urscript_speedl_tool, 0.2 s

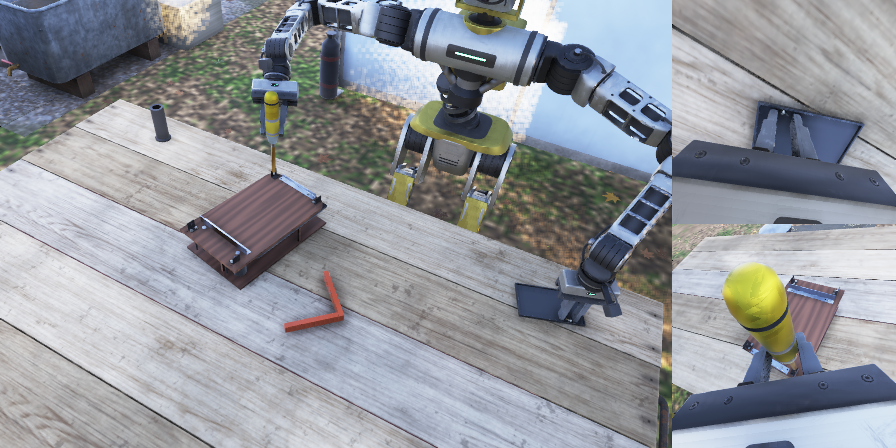R -117 695 1029, -3 61 -79, -100 -1 3, 33. L 582 905 663, 0 100 0, -99 0 16, 19. Base. Camera 921, 4 70 71, 100 -6 0

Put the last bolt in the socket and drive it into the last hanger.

speedl(in_tool([0.000, 0.000, 0.000, 0.00, 0.00, 0.00]), a=5) # right
rq_move(200) # right
speedl(in_tool([0.000, 0.000, 0.000, 0.00, 0.00, 0.00]), a=5) # left
rq_move(217) # left
set_base([0.000, 0.000, 0.00])
